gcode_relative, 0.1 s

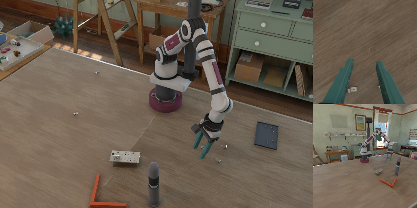R 300 287 853, 14 -19 -97, -61 -79 6, 41. Camera 989 457 1718, -66 -34 -67, -45 89 -1

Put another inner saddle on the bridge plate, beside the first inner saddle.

G91 G1 X-12.8 Y15.6 Z-7.3 A2.7 B1.7 C1.8 S41.1
